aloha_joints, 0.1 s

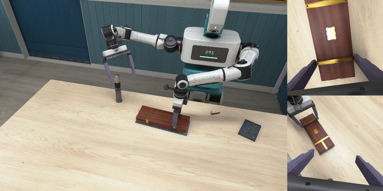R joints 53 98 -29 97 -62 93 -33, 387 -462 281, 30 35 -89, 67 -74 -7, 128. L joints 97 -13 -105 68 -77 77 -18, 421 -133 66, 0 0 -100, -99 12 0, 116. Torso joints 291. Base. Camera 1331 -130 938, -76 -17 -62, -22 97 0
[1.690, -0.231, -1.831, 1.190, -1.348, 1.347, -0.306, 0.91, 0.917, 1.708, -0.503, 1.691, -1.085, 1.629, -0.585, 1.00, 0.291, 0.000, 0.000, 0.000]

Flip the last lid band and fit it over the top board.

[1.688, -0.230, -1.833, 1.190, -1.349, 1.345, -0.306, 0.83, 0.917, 1.708, -0.503, 1.691, -1.085, 1.630, -0.585, 1.00, 0.291, 0.000, 0.000, 0.000]
